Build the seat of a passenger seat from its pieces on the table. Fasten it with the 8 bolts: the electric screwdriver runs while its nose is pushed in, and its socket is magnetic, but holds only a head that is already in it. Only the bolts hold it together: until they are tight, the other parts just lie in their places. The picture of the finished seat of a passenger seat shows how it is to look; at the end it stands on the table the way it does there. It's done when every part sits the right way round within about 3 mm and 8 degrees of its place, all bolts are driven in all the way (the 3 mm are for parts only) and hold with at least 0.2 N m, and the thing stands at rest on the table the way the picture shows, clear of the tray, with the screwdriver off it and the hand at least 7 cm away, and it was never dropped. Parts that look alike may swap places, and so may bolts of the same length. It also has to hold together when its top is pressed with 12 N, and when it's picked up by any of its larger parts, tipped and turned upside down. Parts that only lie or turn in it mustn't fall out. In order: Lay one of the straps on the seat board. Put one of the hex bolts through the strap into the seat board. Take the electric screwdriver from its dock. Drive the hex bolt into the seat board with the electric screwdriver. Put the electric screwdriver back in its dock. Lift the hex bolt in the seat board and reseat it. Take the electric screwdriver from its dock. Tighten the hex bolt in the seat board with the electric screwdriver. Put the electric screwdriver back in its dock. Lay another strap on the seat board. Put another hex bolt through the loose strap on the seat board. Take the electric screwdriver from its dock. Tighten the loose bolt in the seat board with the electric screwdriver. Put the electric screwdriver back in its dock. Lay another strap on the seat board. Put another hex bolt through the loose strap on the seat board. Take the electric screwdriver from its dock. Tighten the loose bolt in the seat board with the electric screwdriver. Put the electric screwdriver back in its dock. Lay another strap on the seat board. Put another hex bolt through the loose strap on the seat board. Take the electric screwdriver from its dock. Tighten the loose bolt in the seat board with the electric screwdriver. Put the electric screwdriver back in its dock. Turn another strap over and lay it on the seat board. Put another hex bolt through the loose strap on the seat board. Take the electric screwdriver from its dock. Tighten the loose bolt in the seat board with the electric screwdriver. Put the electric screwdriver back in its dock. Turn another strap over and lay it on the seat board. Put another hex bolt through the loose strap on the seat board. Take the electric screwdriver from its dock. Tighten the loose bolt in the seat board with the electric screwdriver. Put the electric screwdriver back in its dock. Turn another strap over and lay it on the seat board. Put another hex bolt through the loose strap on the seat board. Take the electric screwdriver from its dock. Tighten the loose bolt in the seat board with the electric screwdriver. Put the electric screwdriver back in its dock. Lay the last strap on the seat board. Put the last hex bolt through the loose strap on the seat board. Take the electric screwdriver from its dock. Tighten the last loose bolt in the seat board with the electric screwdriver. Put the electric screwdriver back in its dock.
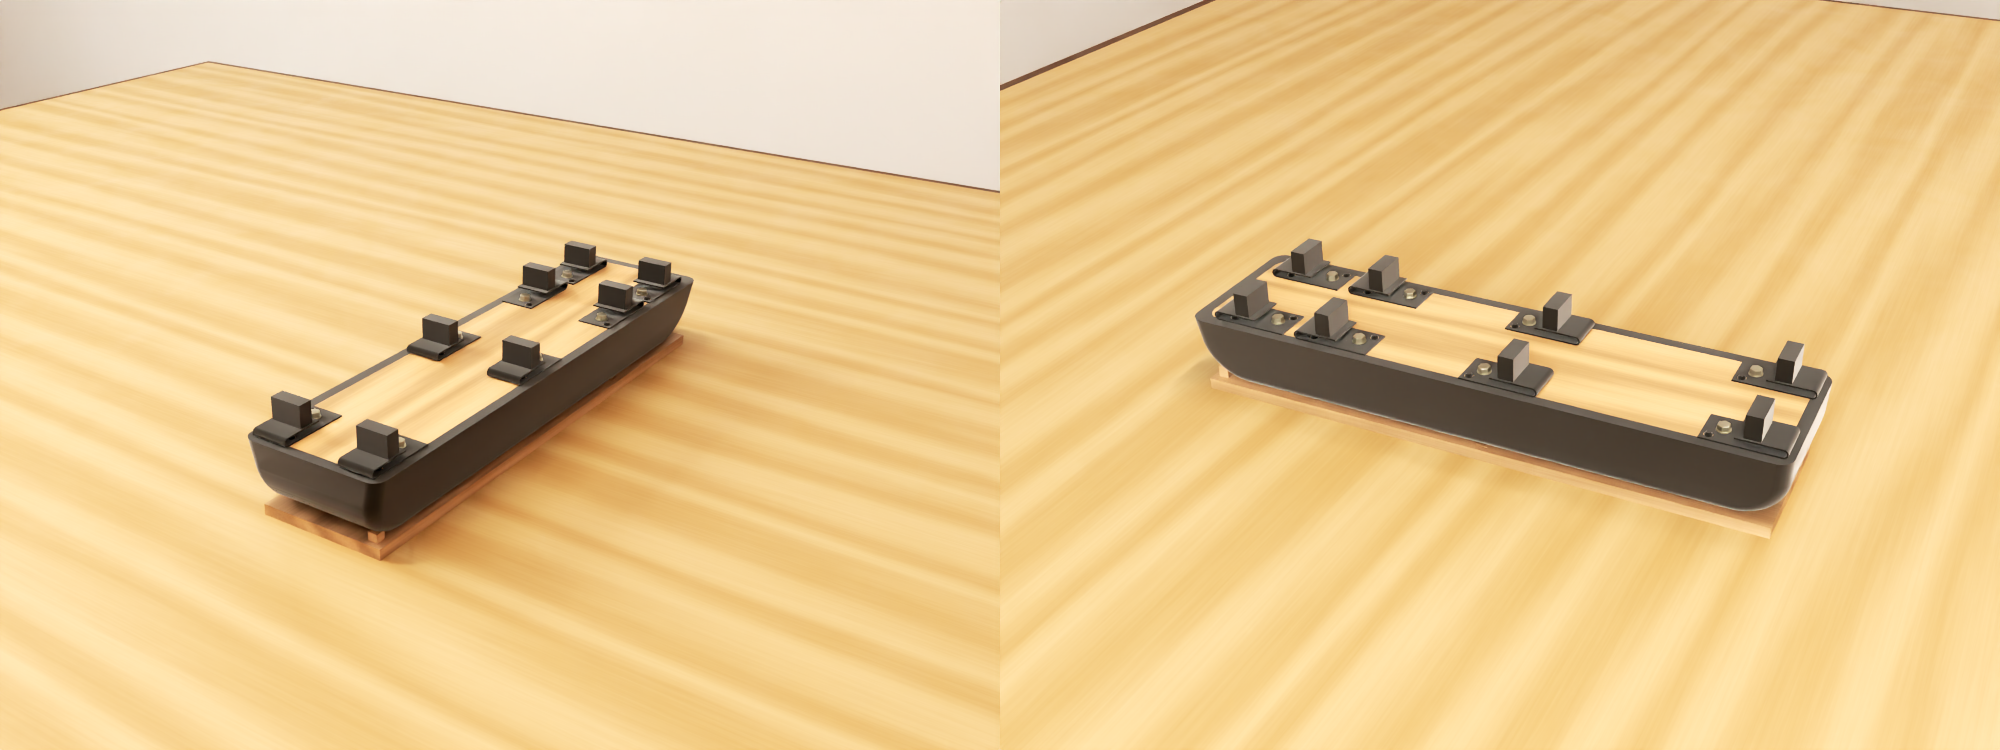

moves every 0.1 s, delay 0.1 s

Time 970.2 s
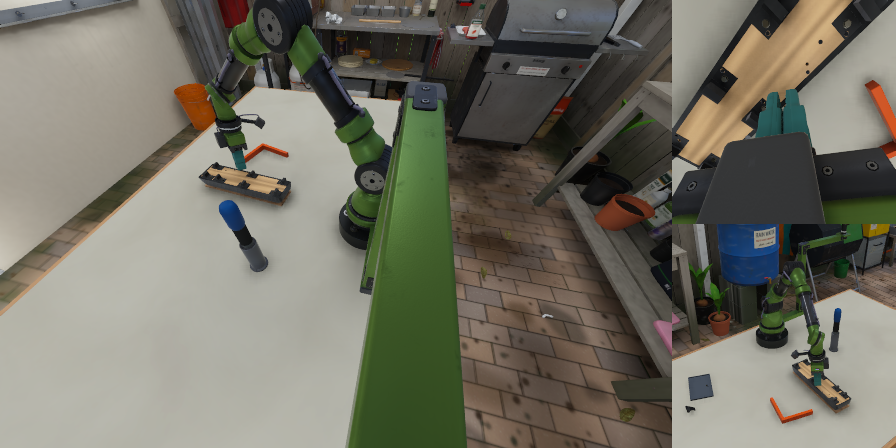C551 R420617406493600493443501582006e479518374

R492504495500492501500
R494506497500494501500
R497508499
R499507500500499500505
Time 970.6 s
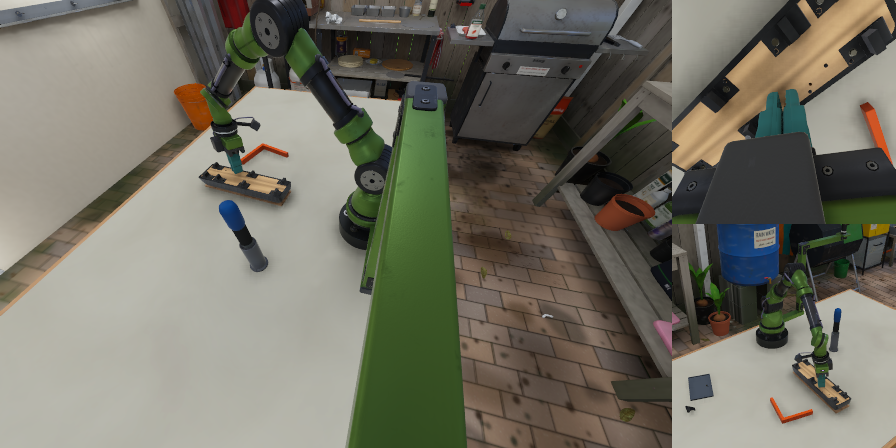C551 R418620404492599493434500576006e478520374

R500504500
hold
hold
hold
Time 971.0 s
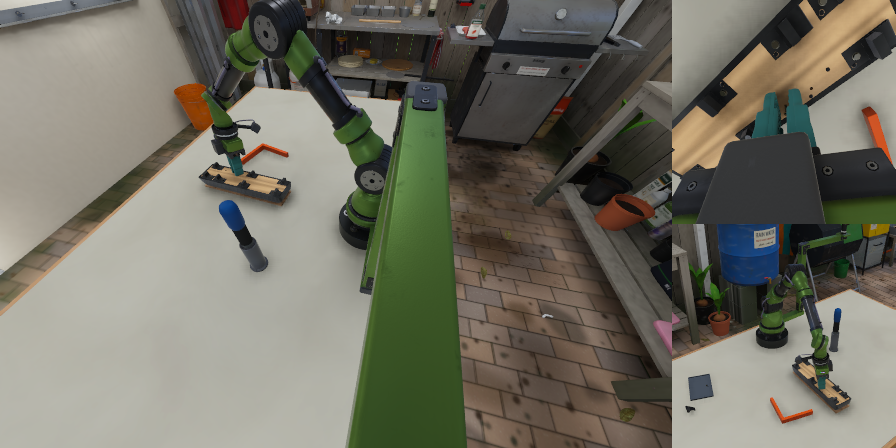C551 R417621404492599493434500575011e477521375

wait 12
R500499500499500501500
R500498501498500503500
R501498501495500506500
R501497501490500511500
